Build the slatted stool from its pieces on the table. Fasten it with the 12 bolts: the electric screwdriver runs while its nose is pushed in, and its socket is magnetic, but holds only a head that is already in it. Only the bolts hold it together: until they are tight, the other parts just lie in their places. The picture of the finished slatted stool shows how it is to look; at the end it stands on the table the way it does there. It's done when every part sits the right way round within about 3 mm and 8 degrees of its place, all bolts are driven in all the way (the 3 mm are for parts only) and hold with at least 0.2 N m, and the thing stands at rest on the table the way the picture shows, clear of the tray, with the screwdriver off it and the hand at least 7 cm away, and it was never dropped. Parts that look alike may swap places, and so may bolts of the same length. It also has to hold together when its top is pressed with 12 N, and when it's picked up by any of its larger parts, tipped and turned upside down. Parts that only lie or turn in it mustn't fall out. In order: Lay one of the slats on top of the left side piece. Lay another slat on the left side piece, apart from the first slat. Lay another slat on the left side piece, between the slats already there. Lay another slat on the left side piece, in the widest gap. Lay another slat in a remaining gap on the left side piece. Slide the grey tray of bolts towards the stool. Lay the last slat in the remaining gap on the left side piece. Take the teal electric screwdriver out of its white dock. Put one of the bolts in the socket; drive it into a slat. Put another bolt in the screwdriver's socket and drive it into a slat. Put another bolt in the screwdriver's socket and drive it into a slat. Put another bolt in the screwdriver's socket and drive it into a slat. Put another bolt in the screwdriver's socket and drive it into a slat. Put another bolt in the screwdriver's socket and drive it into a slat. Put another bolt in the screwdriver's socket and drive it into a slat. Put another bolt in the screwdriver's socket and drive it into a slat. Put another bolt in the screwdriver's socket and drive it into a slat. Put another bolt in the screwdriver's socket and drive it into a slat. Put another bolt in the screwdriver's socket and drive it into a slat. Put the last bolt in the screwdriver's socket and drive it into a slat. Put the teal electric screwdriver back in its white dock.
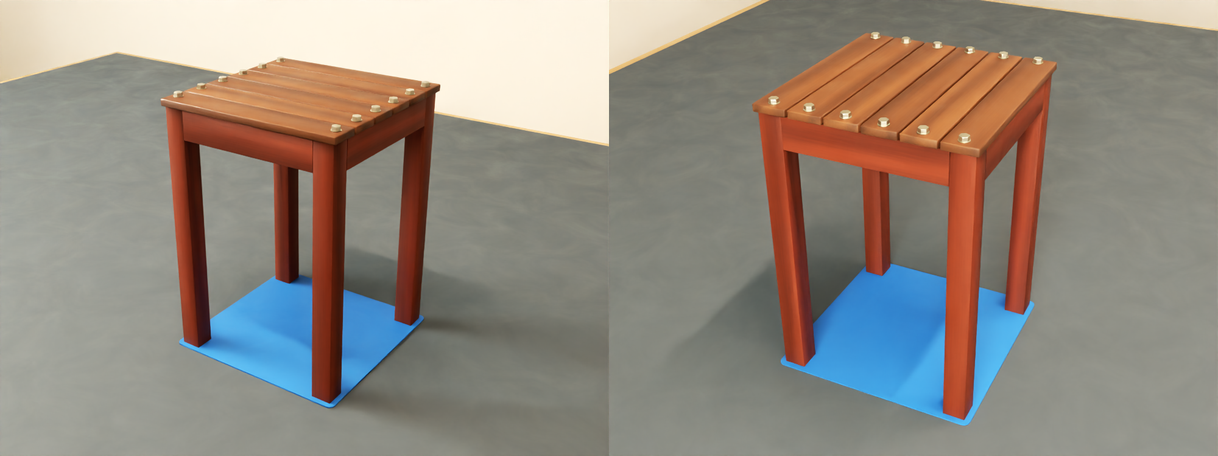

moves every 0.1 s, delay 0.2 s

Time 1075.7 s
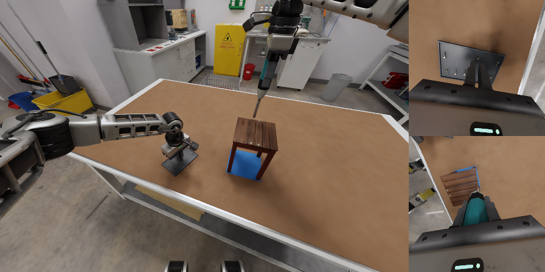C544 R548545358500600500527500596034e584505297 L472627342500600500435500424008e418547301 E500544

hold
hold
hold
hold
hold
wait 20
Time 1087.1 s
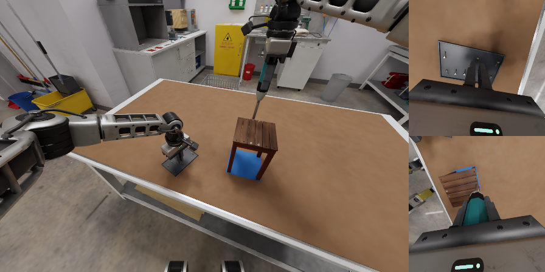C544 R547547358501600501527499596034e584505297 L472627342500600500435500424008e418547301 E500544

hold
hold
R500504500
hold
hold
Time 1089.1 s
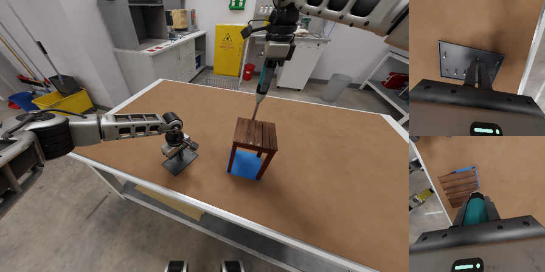C544 R547548358501600501527499596034e585506298 L472627342500600500435500424008e418547301 E500544

hold
hold
hold
hold
hold
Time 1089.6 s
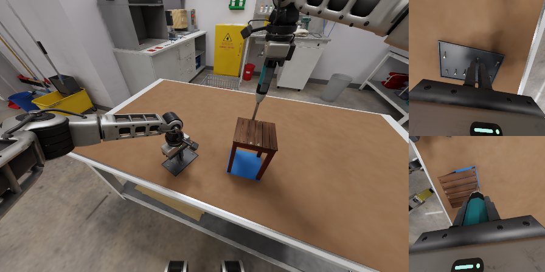C544 R547548358501600501527499596034e585506298 L472627342500600500435500424008e418547301 E500544

hold
hold
hold
hold
hold
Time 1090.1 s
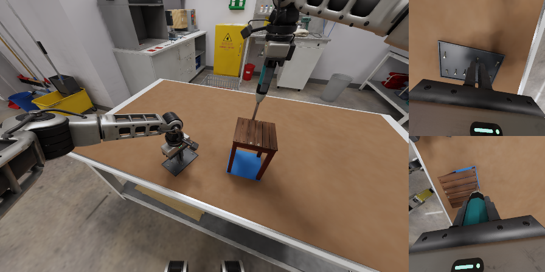C544 R548548358501600501527499596034e585506298 L472627342500600500435500424008e418547301 E500544

hold
hold
hold
hold
hold
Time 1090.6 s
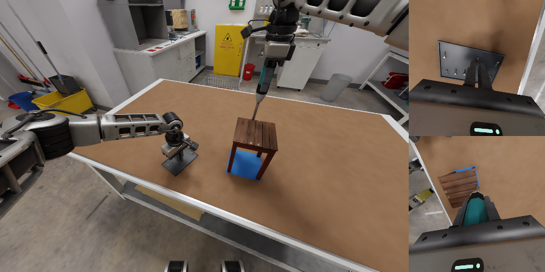C544 R548548358501600501527499596034e585506298 L472627342500600500435500424008e418547301 E500544

hold
hold
hold
hold
hold
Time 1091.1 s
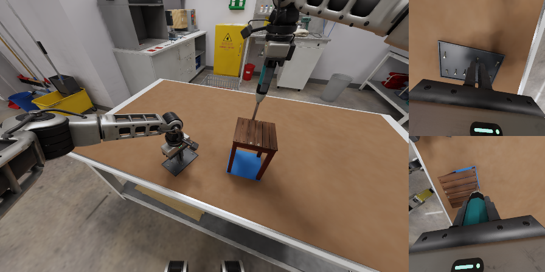C544 R548548358501600501527499596034e585506298 L472627342500600500435500424008e418547301 E500544

hold
hold
hold
hold
hold
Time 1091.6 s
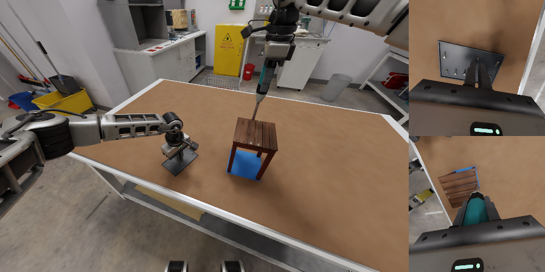C544 R548548358501600501527499596034e585506298 L472627342500600500435500424008e418547301 E500544

hold
hold
hold
hold
hold
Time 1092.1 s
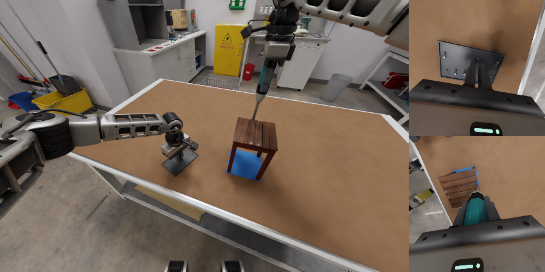C544 R548548358501600501527499596034e585506298 L472627342500600500435500424008e418547301 E500544

hold
hold
hold
hold
hold
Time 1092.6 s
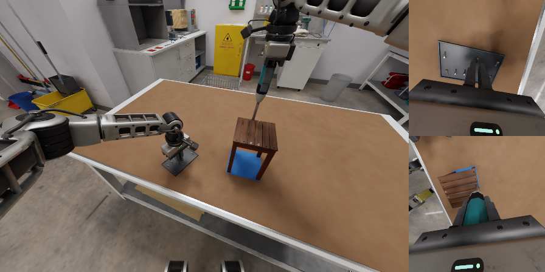C544 R548548358501600501527499596034e585506298 L472627342500600500435500424008e418547301 E500544

L501504500
L501510500
L501513500
L500509500
L500503501
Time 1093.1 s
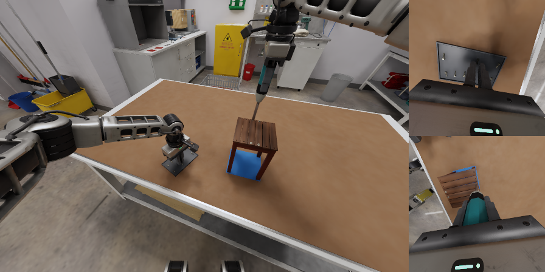C544 R547548358501600501527499596034e585506298 L472631342500600500435500424008e419549301 E500544

L500501501
hold
hold
hold
hold
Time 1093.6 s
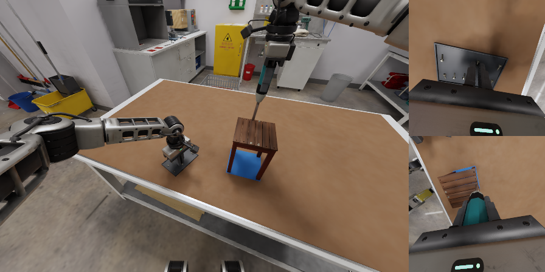C544 R547548358501600501527499596034e585506298 L472631342500600500435500424008e419550301 E500544

hold
hold
hold
hold
hold
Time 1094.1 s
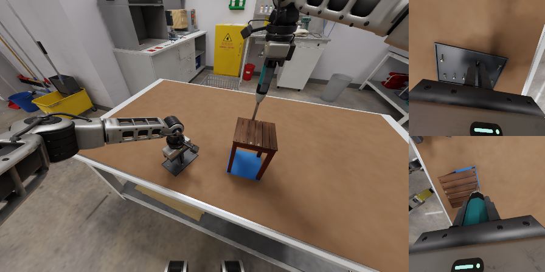C544 R547548358501600501527499596034e585506298 L472631342500600500435500424008e419550301 E500544

hold
hold
hold
hold
hold
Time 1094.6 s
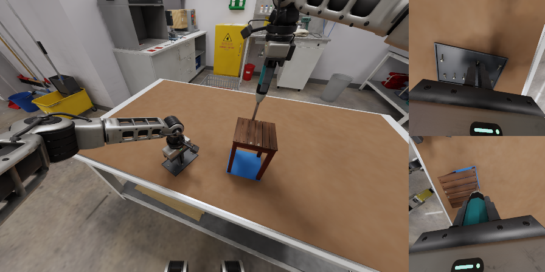C544 R547548358501600501527499596034e585506298 L472631342500600500435500424008e419550301 E500544

hold
hold
hold
hold
hold
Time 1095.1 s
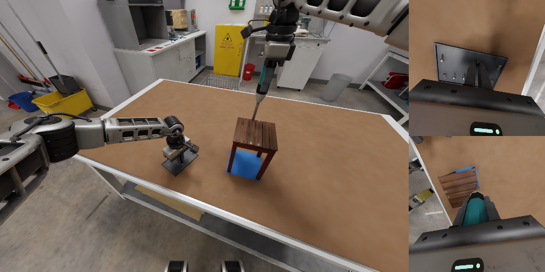C544 R547548358501600501527499596034e585506298 L472631342500600500435500424008e419550301 E500544

hold
hold
hold
hold
hold
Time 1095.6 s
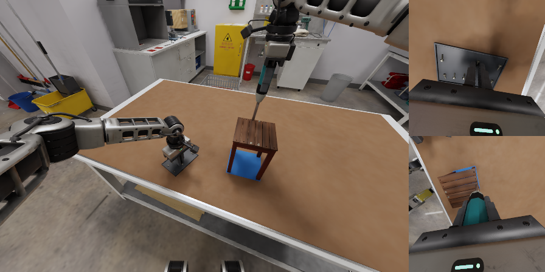C544 R547548358501600501527499596034e585506298 L472631342500600500435500424008e419550301 E500544

L500501500500500500492
R500504500
hold
R500504500
R499505500
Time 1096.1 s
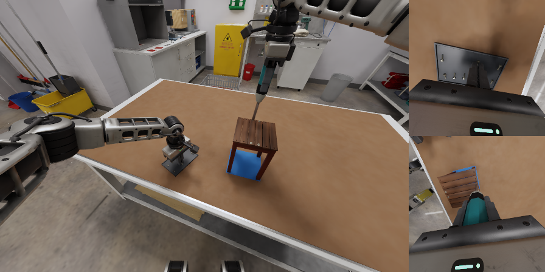C544 R548549358501600501527499596034e585506298 L472631342500600500435500424002e419550301 E500544

hold
hold
hold
R500505500
L500499500
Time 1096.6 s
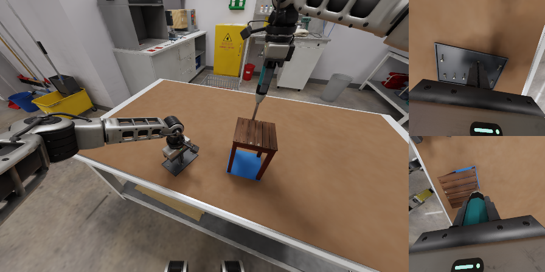C544 R547549358501600501527498596034e585506298 L472631342500600500435500424002e419550301 E500544

L500497500
R500505500 L500494501
L501491501
L502488500499500499500
L505486499498500497500
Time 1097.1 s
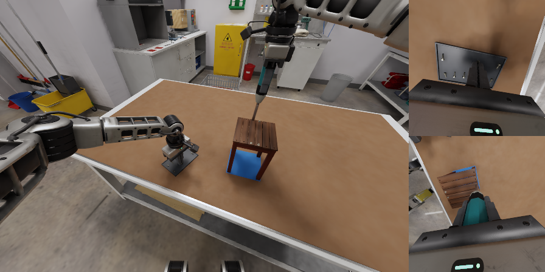C544 R547549358501600501527498596034e585506298 L472629342500600500435500424002e419548301 E500544

L509484499496499494500
L513483499495497490500
L518481499493496487500
L521479498491496485500
L523477498491496484500
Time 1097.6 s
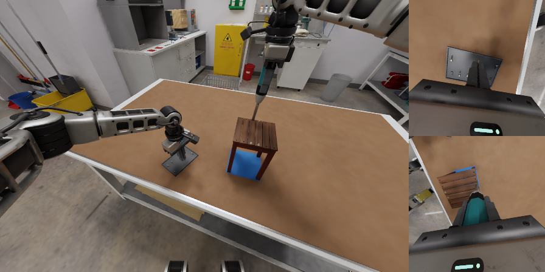C544 R547549358501600501527498596034e585506298 L478620341514599493438503421002e417547301 E500544

L524477498491495483500
L524477497491495483500
L524477497491495484500
L523477498491496484500
L523477499491496483500
